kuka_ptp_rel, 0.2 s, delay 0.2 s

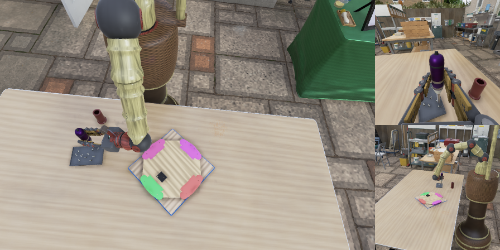R joints -10 48 44 68 -67 75 -19, 560 -158 157, -12 -93 -36, -99 13 0, 34. Torso joints 367. Base. Camera 858 241 959, -45 4 -89, -7 99 8

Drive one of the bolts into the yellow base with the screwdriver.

PTP_REL {A1 -0.23, A2 1.03, A3 -0.38, A4 -0.76, A5 0.47, A6 0.19, A7 -0.68}
GRIP(20.5)
